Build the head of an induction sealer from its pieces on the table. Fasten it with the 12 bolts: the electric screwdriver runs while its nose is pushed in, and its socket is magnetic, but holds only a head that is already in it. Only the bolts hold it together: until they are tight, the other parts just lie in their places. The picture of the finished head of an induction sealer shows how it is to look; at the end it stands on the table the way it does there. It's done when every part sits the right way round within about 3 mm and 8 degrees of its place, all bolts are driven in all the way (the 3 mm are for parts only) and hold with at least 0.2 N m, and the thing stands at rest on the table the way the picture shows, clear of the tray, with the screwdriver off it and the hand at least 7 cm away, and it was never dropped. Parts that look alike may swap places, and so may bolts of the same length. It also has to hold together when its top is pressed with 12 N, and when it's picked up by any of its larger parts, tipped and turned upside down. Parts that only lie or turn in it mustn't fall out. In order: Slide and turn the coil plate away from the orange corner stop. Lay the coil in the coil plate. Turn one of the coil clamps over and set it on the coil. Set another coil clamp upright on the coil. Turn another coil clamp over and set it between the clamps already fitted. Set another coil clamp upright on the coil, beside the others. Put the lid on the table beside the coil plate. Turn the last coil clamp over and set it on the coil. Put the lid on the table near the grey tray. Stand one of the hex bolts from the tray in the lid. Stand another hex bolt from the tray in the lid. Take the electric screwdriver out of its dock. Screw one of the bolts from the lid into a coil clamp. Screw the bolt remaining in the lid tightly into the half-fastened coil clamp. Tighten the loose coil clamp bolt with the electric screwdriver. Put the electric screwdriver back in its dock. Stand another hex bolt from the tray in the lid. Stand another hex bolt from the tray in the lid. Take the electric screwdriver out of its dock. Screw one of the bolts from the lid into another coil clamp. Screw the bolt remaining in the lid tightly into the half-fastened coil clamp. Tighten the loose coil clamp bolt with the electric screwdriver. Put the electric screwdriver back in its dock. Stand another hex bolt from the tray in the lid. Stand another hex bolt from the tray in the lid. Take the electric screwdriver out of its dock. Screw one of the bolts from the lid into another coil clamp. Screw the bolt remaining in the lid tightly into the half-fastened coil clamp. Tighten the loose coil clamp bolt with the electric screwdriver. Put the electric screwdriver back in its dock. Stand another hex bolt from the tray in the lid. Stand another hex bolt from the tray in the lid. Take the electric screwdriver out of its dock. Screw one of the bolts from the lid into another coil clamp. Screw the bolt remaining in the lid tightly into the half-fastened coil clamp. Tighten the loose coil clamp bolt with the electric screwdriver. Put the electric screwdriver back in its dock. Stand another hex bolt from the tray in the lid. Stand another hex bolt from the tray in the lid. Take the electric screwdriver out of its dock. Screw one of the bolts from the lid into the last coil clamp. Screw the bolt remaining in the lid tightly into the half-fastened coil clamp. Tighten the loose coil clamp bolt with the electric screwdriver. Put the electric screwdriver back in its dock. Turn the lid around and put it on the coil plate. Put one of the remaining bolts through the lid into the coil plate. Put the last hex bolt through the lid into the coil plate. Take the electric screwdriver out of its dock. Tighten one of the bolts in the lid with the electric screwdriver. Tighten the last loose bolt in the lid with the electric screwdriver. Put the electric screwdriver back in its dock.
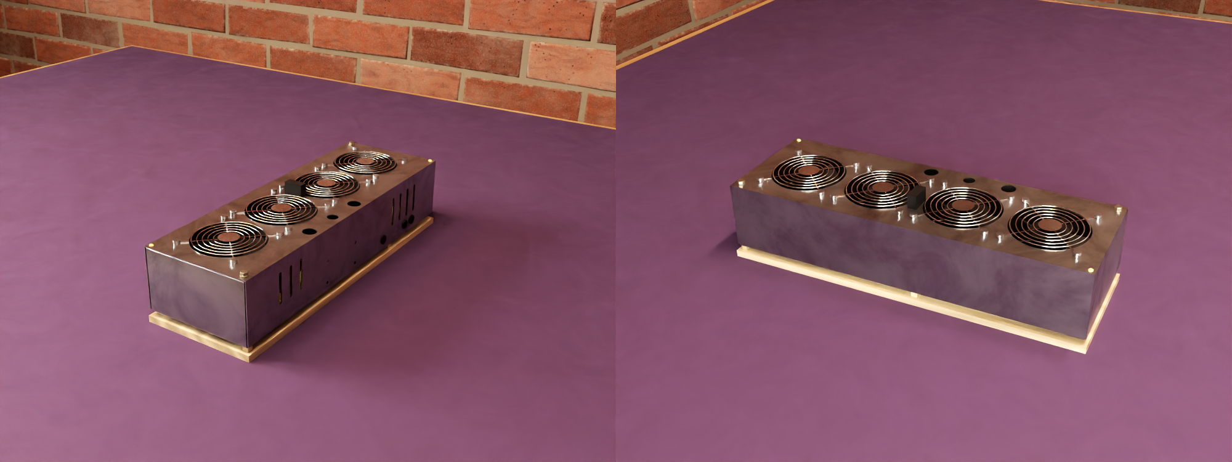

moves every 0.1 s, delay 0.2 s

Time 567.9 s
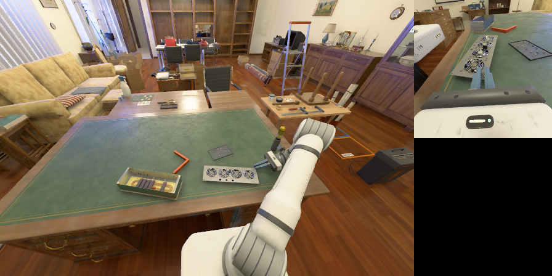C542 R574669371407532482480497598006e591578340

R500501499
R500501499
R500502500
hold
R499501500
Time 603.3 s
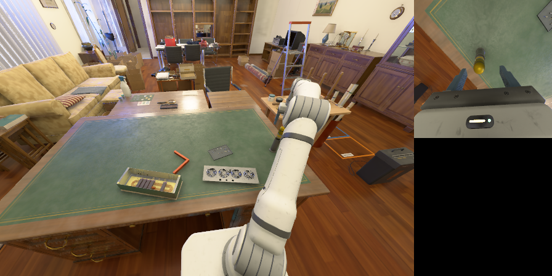C542 R618624416499600504406498533076e572555336

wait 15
R501501500500500500476
R503504501
R505509501
R506516500
R505523500
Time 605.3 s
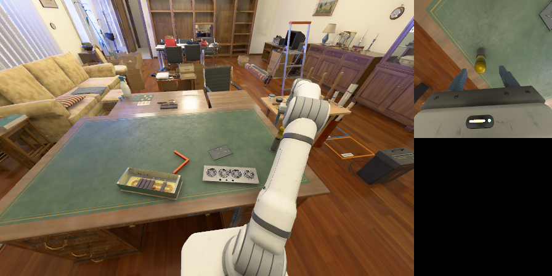C542 R619625416499600504406498533070e572556336

R503528500
R501529500
R500527499
R500524499
R501519500
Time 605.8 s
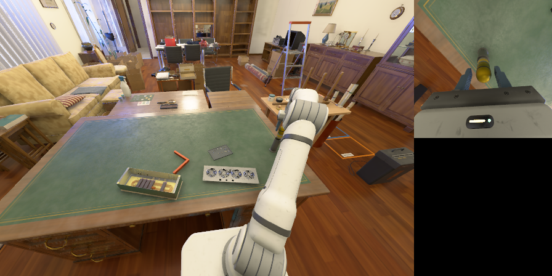C542 R621639417499600504406498533052e575561339

R501514500
R500508500
R499503500
R499501500
hold
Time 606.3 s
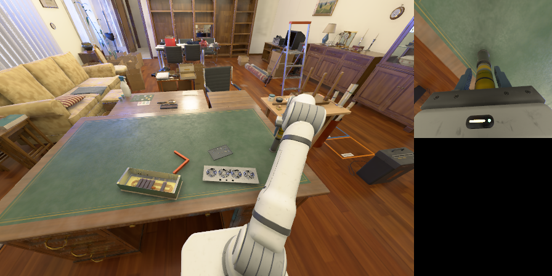C542 R621647416499600504406498533052e575562340

R500500500500500500460
R500499500500500500460
R500499500500500500460
R500499500500500500460
R501500500500500500466
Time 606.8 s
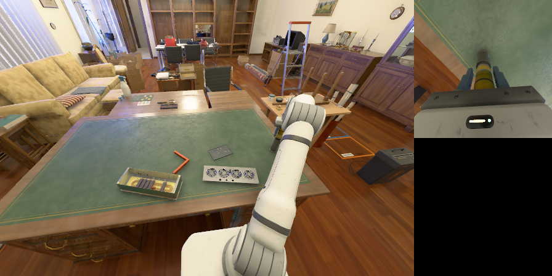C542 R621647417499600504406498533037e575563340

hold
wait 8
R501498499
R502495500
R501490500
R501484500
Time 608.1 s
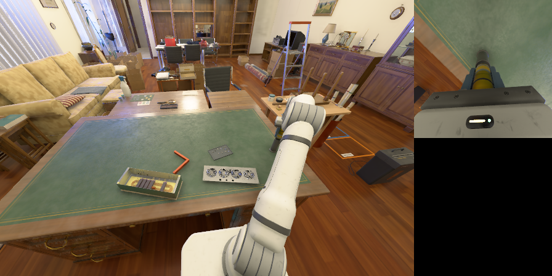C542 R620647417498600504406497533033e575563340

R500478500
R500474500
R500472499
R500470499
R500471499
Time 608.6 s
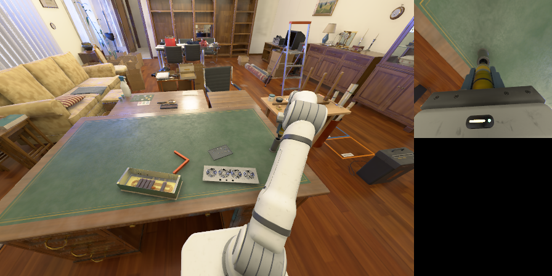C542 R621637417499600504406498533033e574560338

R500473500
R499474499500498500500
R496475497500496500500
R492478494500491500500
R488483490500485500500
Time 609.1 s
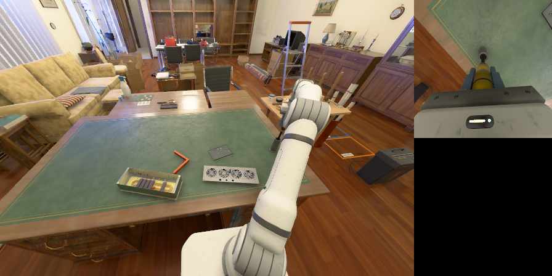C542 R621623416499600504405498532033e573557336

R484489485500479500500
R480494481500474500500
R477498478500471500500
R475502477500469500500
R475505477500469500500
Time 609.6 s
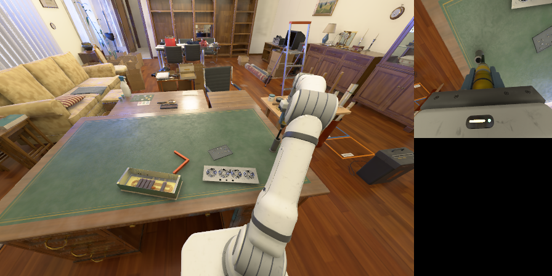C542 R614616411498600504400498501033e568548329

R475507477500469500500
R475507476500469500500
R474507476500468500500
R474508476500468501500
R475509477499469501500
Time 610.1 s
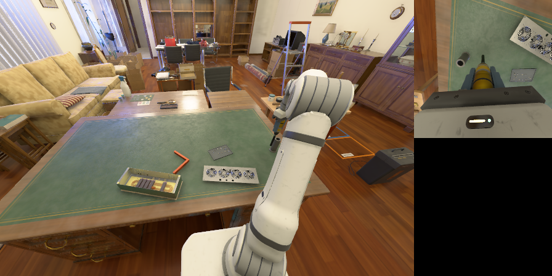C542 R600620400497600503416499445033e559536317

R475510477499469500500
R474512476500468500500
R475515475500468500500
R477516476500469500500
R478517479500471500500
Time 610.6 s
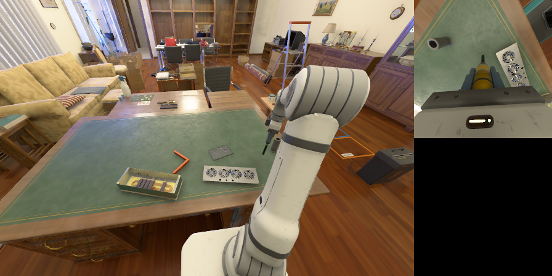C542 R585626389496600501462499408033e552529307

R480516481500474500500
R485513485500480500500
R490508490500487500500
R494504495499492501500
hold
